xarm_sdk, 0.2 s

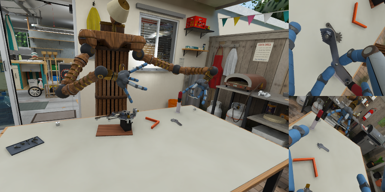R 587 122 337, -4 96 -28, 99 1 -10, 172, tips 0 -96 179, 146 0 158, 0 95 179, -146 0 158. L 565 618 218, -2 -56 -83, 20 -81 55, 20, tips 0 19 163, 115 0 177, 0 -21 163, -115 0 177. Base. Camera 1548 -196 540, -90 33 -27, 33 94 7
right.set_servo_cartesian([587.0, 121.8, 337.3, -159.5, -72.6, 70.7])
right.set_gripper_position(747)
right.move_thumb(0.0, -95.9, 179.1)
right.move_index(145.9, -0.3, 157.6)
right.move_middle(-0.2, 95.4, 178.9)
right.move_ring(-146.1, 0.2, 157.6)
left.set_servo_cartesian([564.6, 617.7, 218.4, 146.6, 7.4, 9.2])
left.set_gripper_position(89)
left.move_thumb(0.0, 19.5, 162.7)
left.move_index(115.2, 0.0, 177.2)
left.move_middle(0.4, -20.6, 162.6)
left.move_ring(-114.9, 0.0, 176.7)
base.move(0.0, 0.0, 0.0)

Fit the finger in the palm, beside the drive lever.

right.set_servo_cartesian([588.5, 149.6, 355.1, -127.5, -80.6, 39.0])
right.set_gripper_position(751)
right.move_index(146.1, -0.3, 157.4)
right.move_middle(-0.2, 95.5, 179.4)
right.move_ring(-146.0, 0.2, 157.6)
left.set_servo_cartesian([568.3, 573.8, 233.4, 139.2, 10.7, 9.6])
left.set_gripper_position(24)
left.move_thumb(0.0, 14.4, 159.5)
left.move_index(115.3, 0.0, 177.1)
left.move_middle(0.9, -9.0, 154.0)
left.move_ring(-115.0, 0.0, 176.7)
base.move(-0.1, -0.1, 0.0)
